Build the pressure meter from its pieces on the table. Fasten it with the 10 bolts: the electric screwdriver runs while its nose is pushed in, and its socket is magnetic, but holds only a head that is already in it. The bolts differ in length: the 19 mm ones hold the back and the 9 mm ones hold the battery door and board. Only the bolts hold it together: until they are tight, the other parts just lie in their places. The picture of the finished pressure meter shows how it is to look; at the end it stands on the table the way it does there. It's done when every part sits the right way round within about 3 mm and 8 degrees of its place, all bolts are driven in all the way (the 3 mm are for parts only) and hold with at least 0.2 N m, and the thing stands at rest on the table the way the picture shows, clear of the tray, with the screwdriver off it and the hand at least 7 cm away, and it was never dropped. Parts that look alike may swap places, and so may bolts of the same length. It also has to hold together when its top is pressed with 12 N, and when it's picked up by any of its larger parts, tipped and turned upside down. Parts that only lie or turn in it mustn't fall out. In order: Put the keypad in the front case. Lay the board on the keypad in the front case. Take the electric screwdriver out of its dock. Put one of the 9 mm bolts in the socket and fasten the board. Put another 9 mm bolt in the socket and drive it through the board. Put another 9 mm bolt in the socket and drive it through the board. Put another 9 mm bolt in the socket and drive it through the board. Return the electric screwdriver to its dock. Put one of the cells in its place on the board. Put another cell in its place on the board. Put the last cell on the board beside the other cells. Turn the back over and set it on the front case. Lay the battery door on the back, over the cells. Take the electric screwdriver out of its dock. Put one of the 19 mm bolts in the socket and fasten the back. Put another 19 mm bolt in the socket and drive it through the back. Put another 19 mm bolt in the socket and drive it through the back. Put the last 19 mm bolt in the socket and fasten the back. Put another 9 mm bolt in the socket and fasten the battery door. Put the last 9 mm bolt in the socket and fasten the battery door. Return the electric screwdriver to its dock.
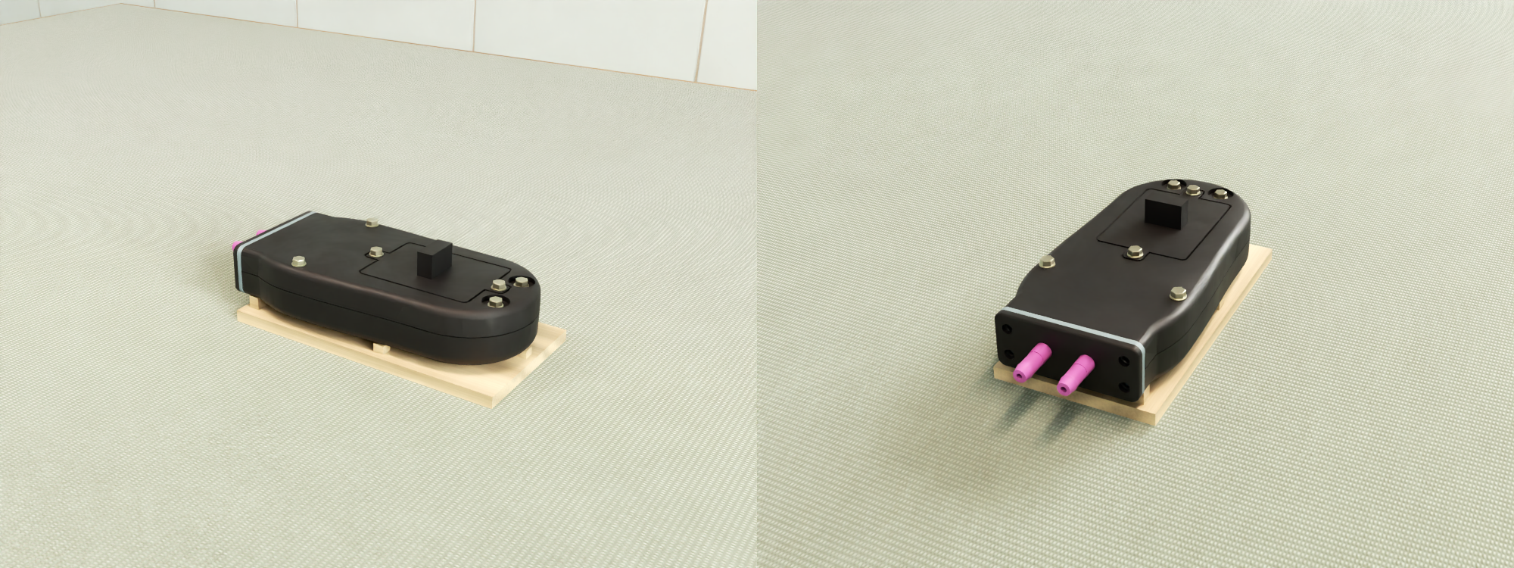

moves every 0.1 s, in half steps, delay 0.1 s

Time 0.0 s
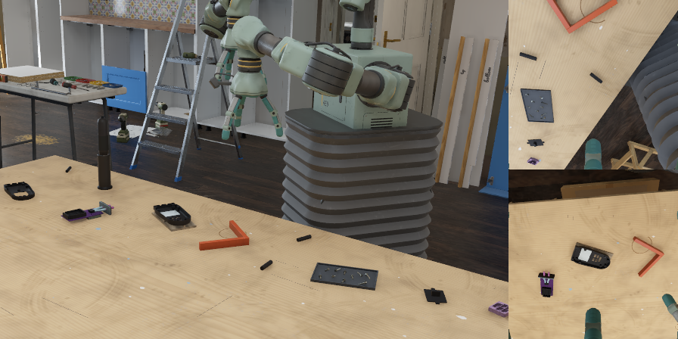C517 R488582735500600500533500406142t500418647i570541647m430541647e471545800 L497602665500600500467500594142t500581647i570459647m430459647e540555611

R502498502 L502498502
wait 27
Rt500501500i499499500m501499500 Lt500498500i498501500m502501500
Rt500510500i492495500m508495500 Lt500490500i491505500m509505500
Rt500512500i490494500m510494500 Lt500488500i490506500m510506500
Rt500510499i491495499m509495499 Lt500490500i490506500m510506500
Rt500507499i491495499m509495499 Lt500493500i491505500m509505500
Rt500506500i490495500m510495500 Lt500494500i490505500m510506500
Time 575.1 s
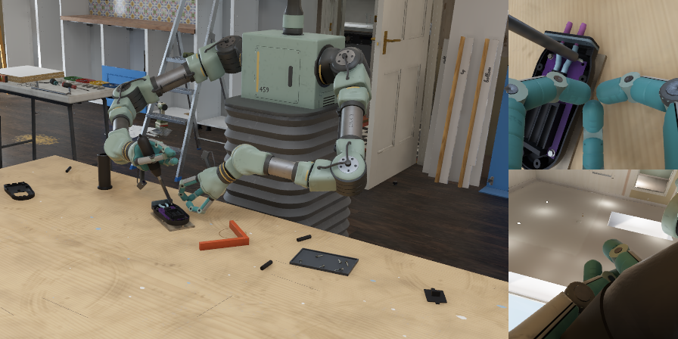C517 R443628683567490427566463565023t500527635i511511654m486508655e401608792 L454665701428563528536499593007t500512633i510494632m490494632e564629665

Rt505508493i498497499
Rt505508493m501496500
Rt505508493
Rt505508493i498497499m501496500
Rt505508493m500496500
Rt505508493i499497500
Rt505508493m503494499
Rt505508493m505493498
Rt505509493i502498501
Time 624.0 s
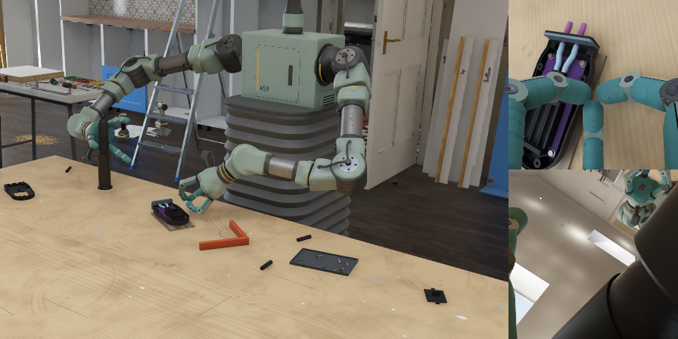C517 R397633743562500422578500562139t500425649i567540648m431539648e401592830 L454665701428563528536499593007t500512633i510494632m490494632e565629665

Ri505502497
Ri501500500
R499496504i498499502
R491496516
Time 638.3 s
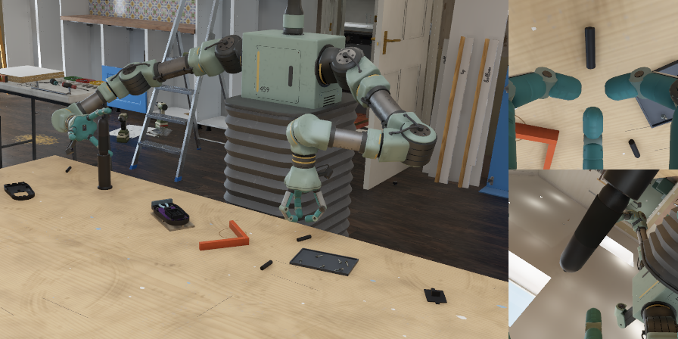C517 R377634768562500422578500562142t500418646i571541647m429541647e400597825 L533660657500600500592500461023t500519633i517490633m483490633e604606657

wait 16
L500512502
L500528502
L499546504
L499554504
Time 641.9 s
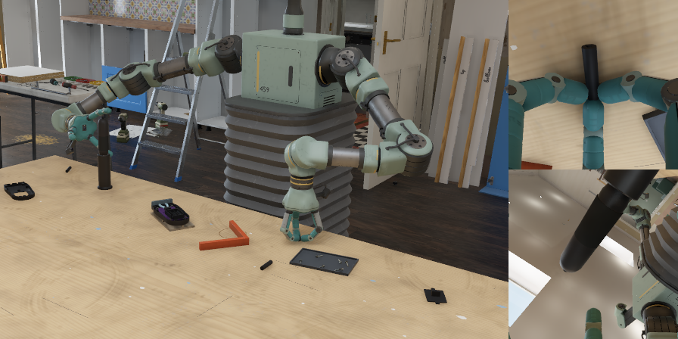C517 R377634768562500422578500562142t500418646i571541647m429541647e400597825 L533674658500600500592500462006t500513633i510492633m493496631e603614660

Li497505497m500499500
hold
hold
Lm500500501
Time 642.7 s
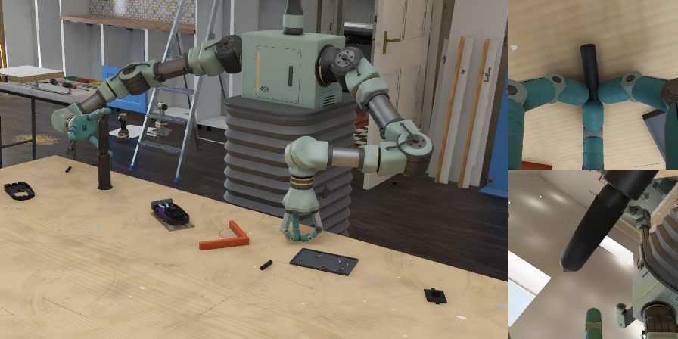C517 R377634768562500422578500562142t500418646i571541647m429541647e400597825 L533674658500600500592500462007t500513633i510493633m492495632e603613660

L500440502
L499418504500502500500
L480412510502514502500t500496497
L452418517505530503500
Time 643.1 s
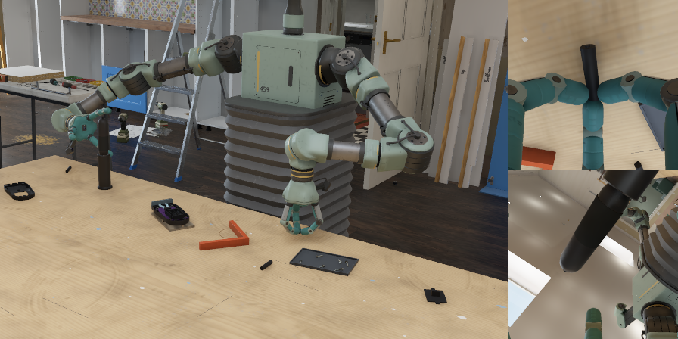C517 R377634768562500422578500562142t500418646i571541647m429541647e400597825 L533666658500600500592500461006t500513633i510493633m492495632e603609658

L420442528507548507500
L393464537510560508500
L380482542510568508500
L374488543510572510500i497506497
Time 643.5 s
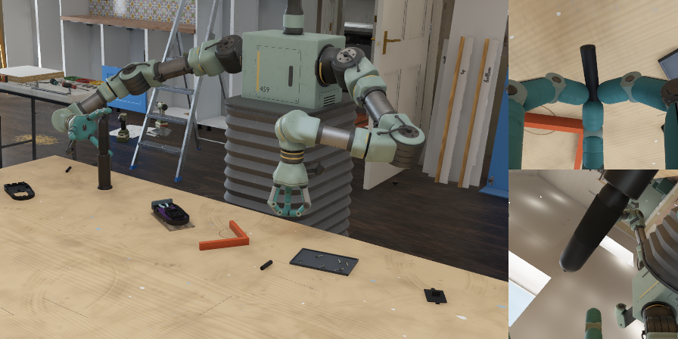C517 R377634768562500422578500562142t500418646i571541647m429541647e400597825 L518657663497600505578505437006t500513633i510493633m492495632e589607653

L374490545509572513500
L374492545509572515500
L376494545507572517500
L376496545507572517500
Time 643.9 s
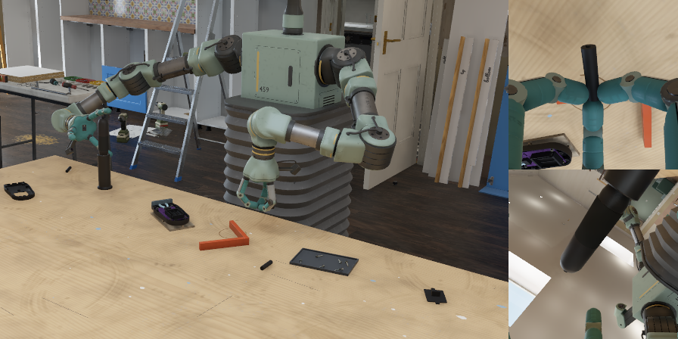C517 R377634768562500422578500562142t500418646i571541647m429541647e400597825 L501656669494599510552512416006t500513633i510493633m492495632e571608651

L376496545505572517500
L374496545506572519500
L374496545506572521500
L376494543504572522500
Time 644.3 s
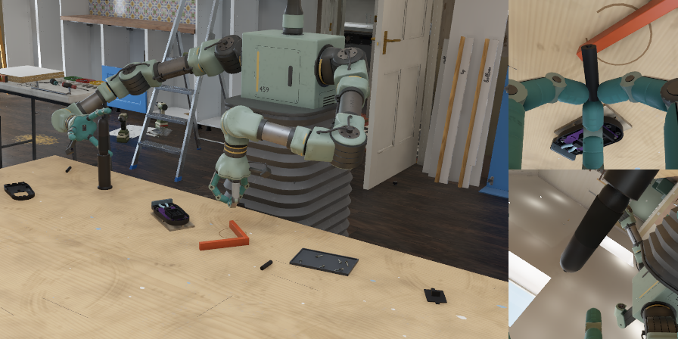C517 R377634768562500422578500562142t500418646i571541647m429541647e400597825 L479656677491598518511519402006t500513633i510493633m492495632e553607653

L378494542505570524500
L376494543503570524500
L378496544503566524500
L384500543501564524500
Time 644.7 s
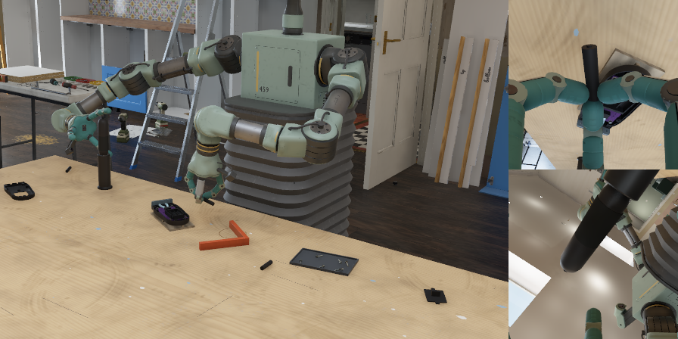C517 R377634768562500422578500562142t500418646i571541647m429541647e400597825 L462655683488596524477520405006t500513633i510493633m492495632e536605658

L405510537500552520500
L430524528501538516500
L460536516500522510500
L482540510
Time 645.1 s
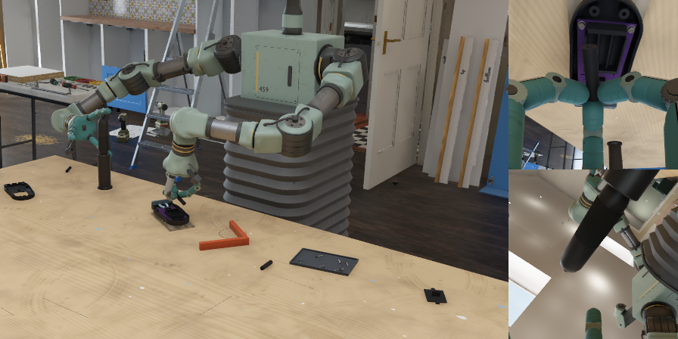C517 R377634768562500422578500562142t500418646i571541647m429541647e400597825 L447658688485595528450517415006t500513633i510493633m492495632e525605663

L496530503
L500518502
hold
L502500502
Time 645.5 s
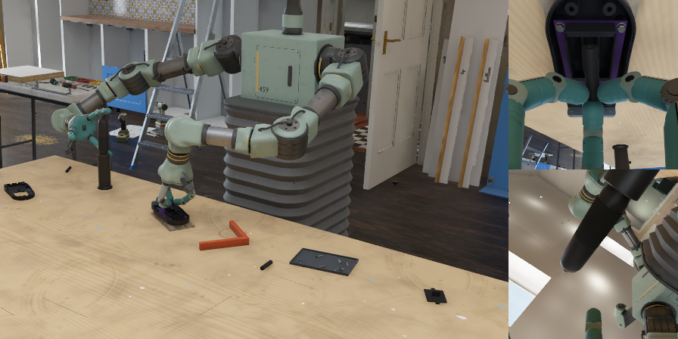C517 R377634768562500422578500562142t500418646i571541647m429541647e401597825 L445662689484595528447516417006t500513633i510493633m492495632e525607665

hold
hold
hold
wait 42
Li497506496
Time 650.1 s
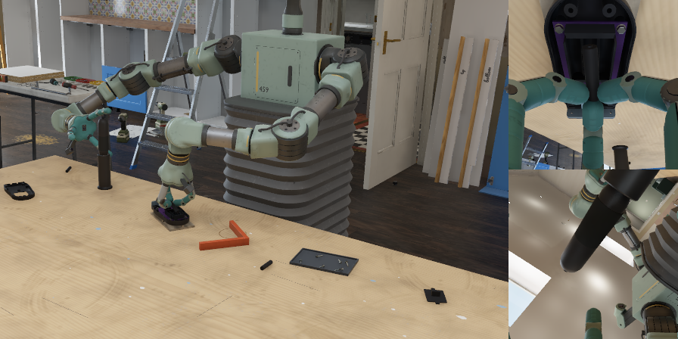C517 R377634768562500422578500562142t500418646i571541647m429541647e401597825 L445663689484595528447516416006t500513633i510493633m492495632e525607665

hold
hold
hold
hold
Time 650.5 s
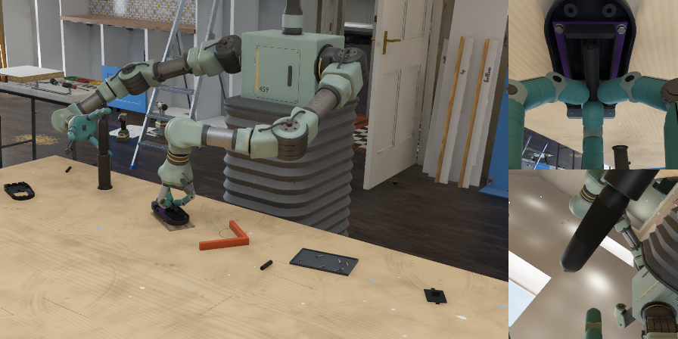C517 R377634768562500422578500562142t500418646i571541647m429541647e401597825 L445663689484595528447516416006t500513633i510493633m492495632e525607665

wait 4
L502500502498504502500
L502502502498508502500
L503506504496510503500
L503508504496510503500
L502508502496508501500
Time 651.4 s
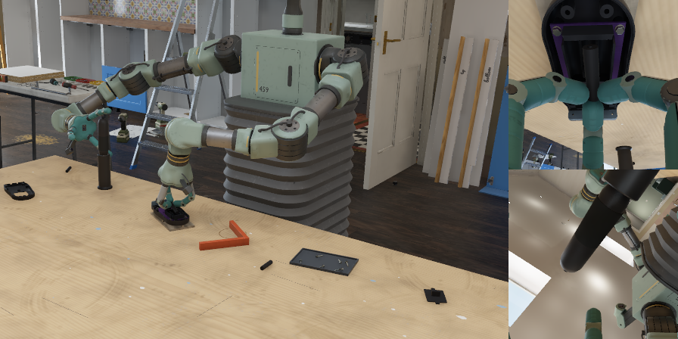C517 R377634768562500422578500562142t500418646i571541647m429541647e401597825 L445664689484595528444514418006t500513633i510493633m492495632e525607665

L504506499496506499500
L506504497
L506500497496502499500
hold
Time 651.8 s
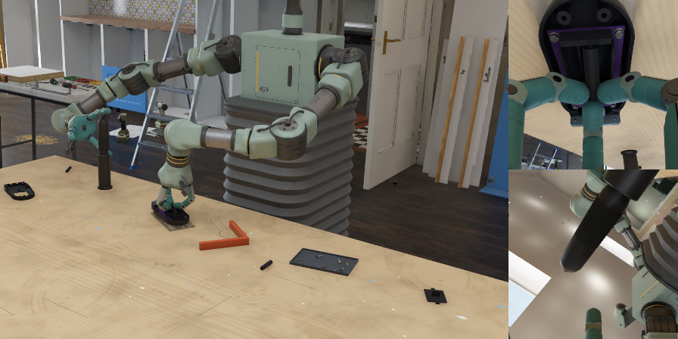C517 R377634768562500422578500562142t500418646i571541647m429541647e401597825 L445665689486595526442513420006t500513633i510493633m492495632e524607665

L504498499496500499500
L504500499
hold
L504498499498500498500
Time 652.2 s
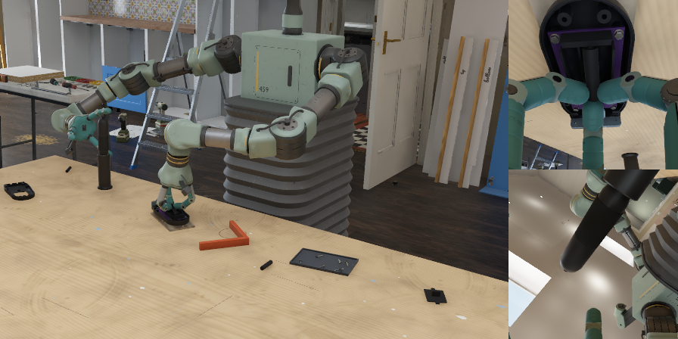C517 R377634768562500422578500562142t500418646i571541647m429541647e400597825 L446665689486596525442512420006t500513633i510493633m492495632e524607665

hold
L504498501496500499500i497505497
hold
L502498502496500499500
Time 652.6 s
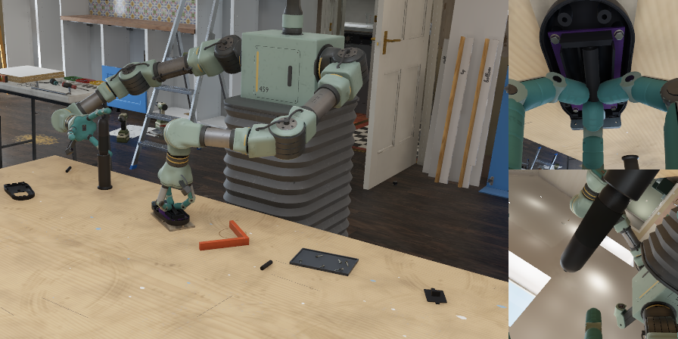C517 R377634768562500422578500562142t500418646i571541647m429541647e400597825 L446665689487596523442511419006t500512633i510493633m492495632e524606665

L502498502
L502498502498500498500
L502498502498500498500
L502498502
